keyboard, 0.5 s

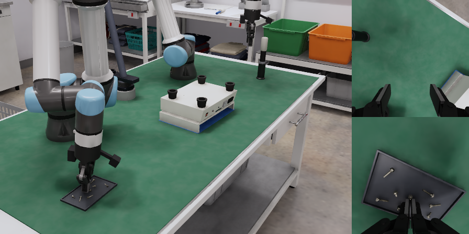R -265 674 954, -14 99 1, -7 0 -100, 2. L 354 446 1805, -1 100 -1, -9 -1 -100, 65. Camera 704, 0 43 90, 100 -1 0

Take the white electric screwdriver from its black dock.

R> x2 L> d50 r16 w91 q37
